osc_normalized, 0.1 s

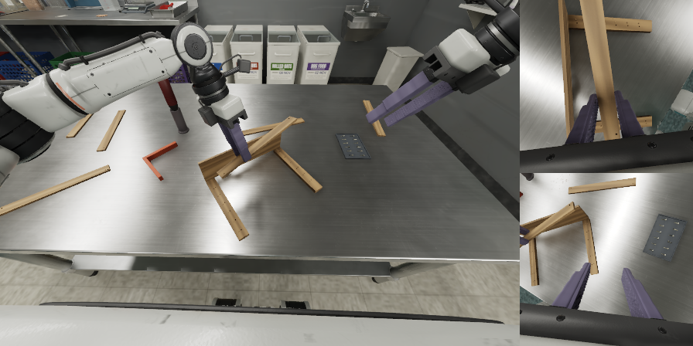R 512 -275 243, 25 37 -89, 27 -91 -30, 56. L 493 63 135, -5 -27 -96, -73 -65 22, 30. Base. Head 2 51. Camera 146 2 478, 63 2 -78, 3 -100 0

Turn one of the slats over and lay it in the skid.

[0.007, -0.087, 0.018, -0.128, 0.025, -0.039, 0.13, -0.001, 0.042, -0.096, 0.144, -0.068, -0.041, 0.62, 0.000, 0.000, 0.000, 0.000, 0.000]
